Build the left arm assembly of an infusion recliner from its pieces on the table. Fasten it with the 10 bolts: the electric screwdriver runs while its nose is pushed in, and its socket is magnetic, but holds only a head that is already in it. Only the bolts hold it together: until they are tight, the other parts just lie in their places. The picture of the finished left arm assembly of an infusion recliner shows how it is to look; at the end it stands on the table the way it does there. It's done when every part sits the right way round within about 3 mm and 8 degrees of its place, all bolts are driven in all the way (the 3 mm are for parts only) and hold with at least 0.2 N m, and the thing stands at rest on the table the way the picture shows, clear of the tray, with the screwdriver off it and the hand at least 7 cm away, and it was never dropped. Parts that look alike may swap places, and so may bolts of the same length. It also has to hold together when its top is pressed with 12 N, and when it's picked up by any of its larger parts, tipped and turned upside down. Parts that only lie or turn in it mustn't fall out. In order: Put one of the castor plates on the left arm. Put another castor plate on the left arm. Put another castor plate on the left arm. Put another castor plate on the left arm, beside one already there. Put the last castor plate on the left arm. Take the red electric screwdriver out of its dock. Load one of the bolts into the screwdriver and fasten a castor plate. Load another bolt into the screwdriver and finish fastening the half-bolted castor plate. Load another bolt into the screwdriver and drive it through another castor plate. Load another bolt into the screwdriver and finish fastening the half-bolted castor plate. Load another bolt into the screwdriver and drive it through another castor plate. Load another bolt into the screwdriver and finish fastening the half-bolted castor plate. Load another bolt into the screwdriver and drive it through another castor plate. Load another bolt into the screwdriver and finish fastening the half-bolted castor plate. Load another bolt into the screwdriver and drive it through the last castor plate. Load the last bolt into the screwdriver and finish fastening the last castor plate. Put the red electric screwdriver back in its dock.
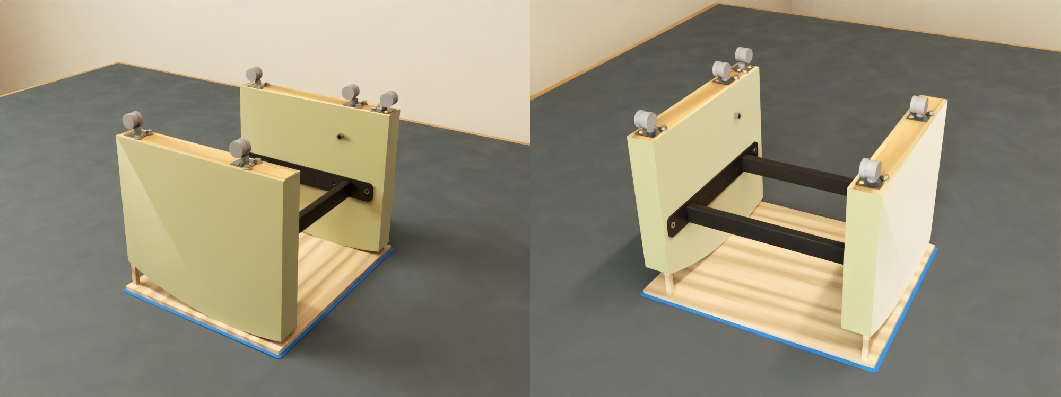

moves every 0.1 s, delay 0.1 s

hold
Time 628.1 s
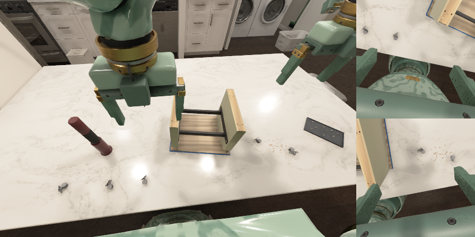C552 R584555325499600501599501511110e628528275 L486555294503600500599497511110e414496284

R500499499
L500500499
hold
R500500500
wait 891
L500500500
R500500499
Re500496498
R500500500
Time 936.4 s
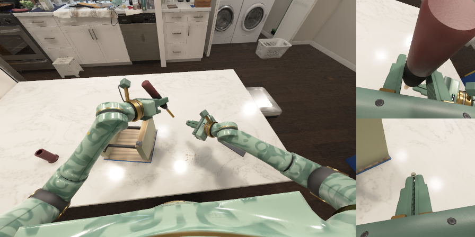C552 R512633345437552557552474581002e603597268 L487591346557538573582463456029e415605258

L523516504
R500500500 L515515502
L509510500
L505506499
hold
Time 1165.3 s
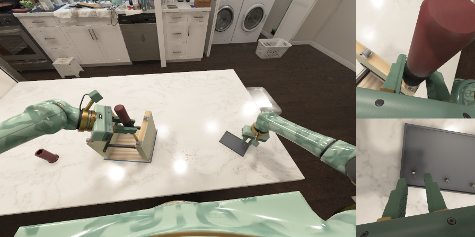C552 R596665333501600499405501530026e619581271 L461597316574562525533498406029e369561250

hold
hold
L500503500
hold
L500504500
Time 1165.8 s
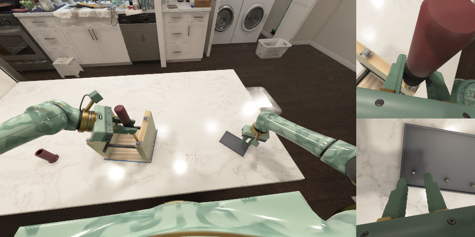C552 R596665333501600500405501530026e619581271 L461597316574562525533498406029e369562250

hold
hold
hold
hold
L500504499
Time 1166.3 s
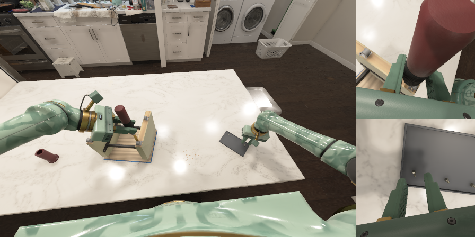C552 R596665333501600500405501530026e619581271 L461597316574562525533498406029e369562250

hold
hold
hold
hold
L500504500
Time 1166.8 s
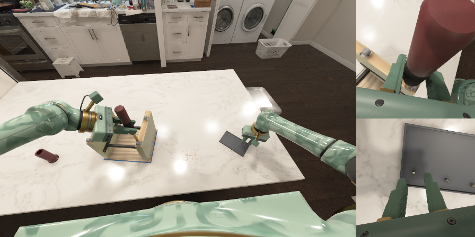C552 R596665333501600500405501530026e619581271 L461597316574562525533498406029e369562250

hold
R500501500500500500485
R501504500
R501508500
R500510500500499499500
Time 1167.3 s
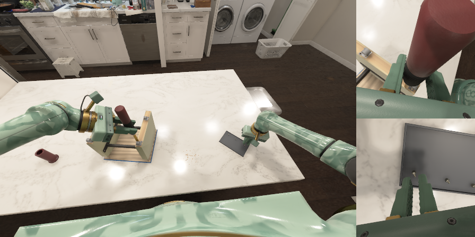C552 R596666333501600499405501530011e618581271 L461598316574562525534498406029e369562250

R500510500
R500507500 L500504500
hold
hold
R499500500500500500496
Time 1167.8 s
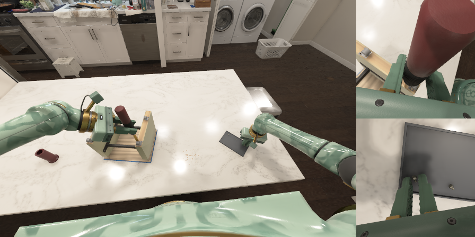C552 R596670333502600499404502530011e616583271 L461598316574562525533498406029e369562250

hold
hold
hold
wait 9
R500499500
R500496500
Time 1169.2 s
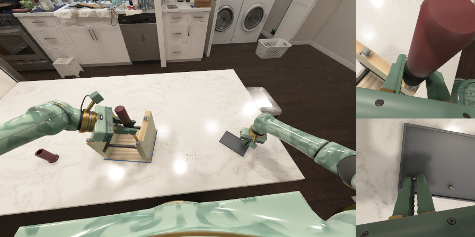C552 R596670333502600499404502530006e616583271 L461598316574562525533498406029e369562250

R499494500
R496494498500501500500
R493496497
R494502497500501500500
R496507498
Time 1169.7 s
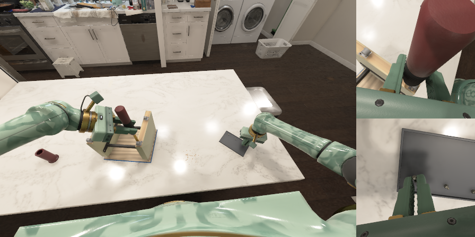C552 R594668332502600500405502531006e617582271 L461598316574562525533498406029e369562250

R498506499
R500503500
R500501500
hold
hold
hold
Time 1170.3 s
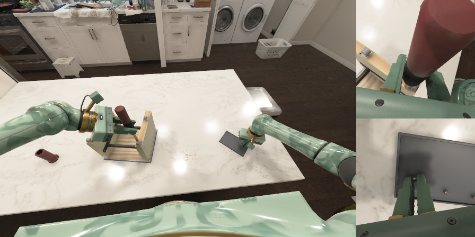C552 R593670332502600500405502531006e616583271 L461598316574562525533498406029e369562250

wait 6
R500500500500500500504
hold
hold
hold
R500499500
R500496500
R500493500500500500512
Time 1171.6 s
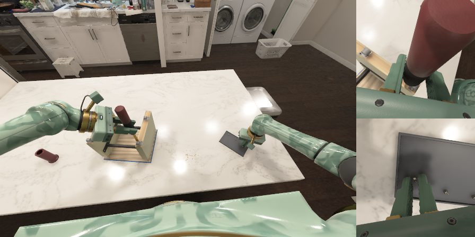C552 R593670332502600500405502531010e616583271 L461598316574562525533498406029e369562250

R500491502
R500490503
R500491503
R501494502
hold
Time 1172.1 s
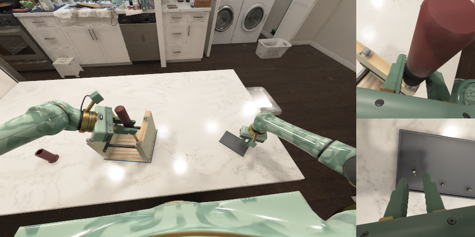C552 R593666332502600500405502531022e618581271 L461598316574562525533498406029e369562250

R500500501
hold
hold
hold
hold
hold
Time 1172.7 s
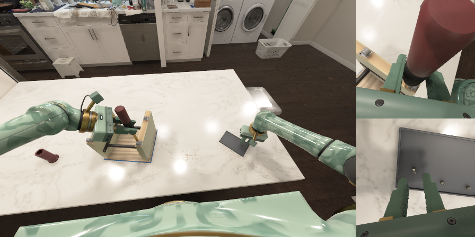C552 R594665333502600500405502531022e618581271 L461598316574562525533498406029e369562250

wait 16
R500500500500500500486
R500503500
R500506500
R500509501
R500510501499500501500
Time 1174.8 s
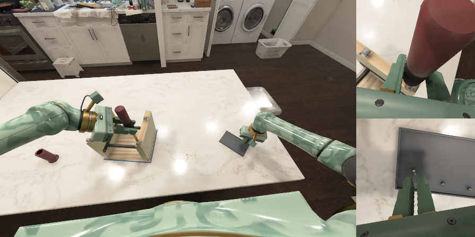C552 R594667333502600500405502531007e617582271 L461598316574562525533498406029e369562250

R500508501
R500506501
R500504500
hold
hold
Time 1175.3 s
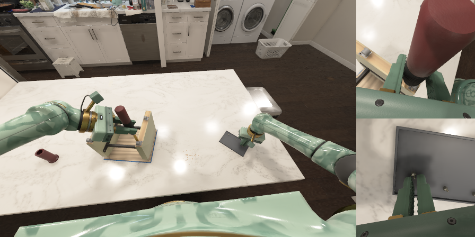C552 R594671333501600499405501531007e615584272 L461598316574562525533498406029e369562250

hold
hold
hold
hold
hold
hold
hold
hold
hold
hold
hold
hold
R500499500
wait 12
R499500499
hold
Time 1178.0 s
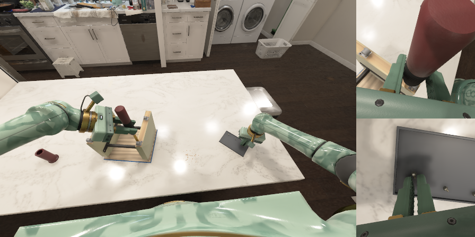C552 R594670333501600499405501531007e615584272 L461598316574562525533498406029e369562250

hold
hold
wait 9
R500500500500500500493
hold
hold
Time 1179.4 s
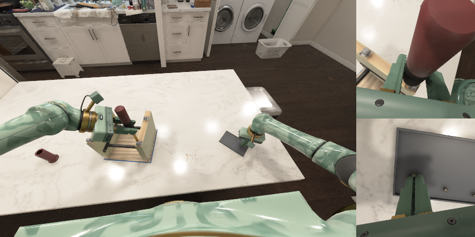C552 R594671333501600499405501531002e615584272 L461598316574562525533498406029e369562250

hold
hold
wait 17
R500497500 L500502500
R499493500 L500500500
R495488500501503501500 L500495500
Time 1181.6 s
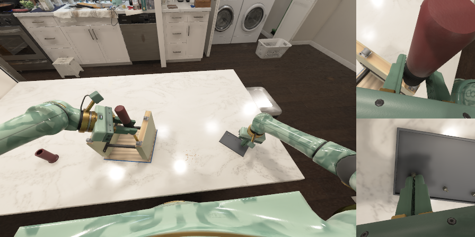C552 R594670333501600499405501531002e616584272 L461597316574562525533498406029e369562250

R490484501501506504500 L500489500
R480482501500511509500 L500481500
R469481502500516513500 L501474501
R462483504500521516500 L505474505500497499500
R456485505499524518500 L511477510499493497500
